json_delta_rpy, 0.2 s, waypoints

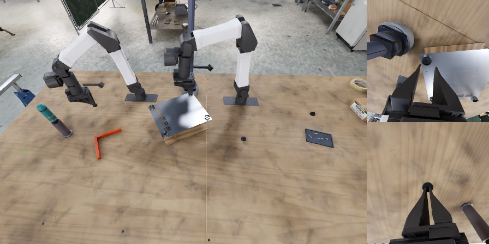R 173 -536 57, 6 -1 -100, 92 39 5, 7. L 111 10 129, 0 -11 -99, 98 21 -3, 34. Camera 806 51 719, -62 -8 -78, -8 100 -4

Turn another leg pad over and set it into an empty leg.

{"right": {"position": {"x": 13.4, "y": 15.4, "z": 17.2}, "rotation": {"roll": -2.2, "pitch": -6.1, "yaw": 0.2}, "grip": 0.00}, "left": {"position": {"x": 5.1, "y": 0.9, "z": 11.7}, "rotation": {"roll": -3.3, "pitch": 2.2, "yaw": 4.3}}}
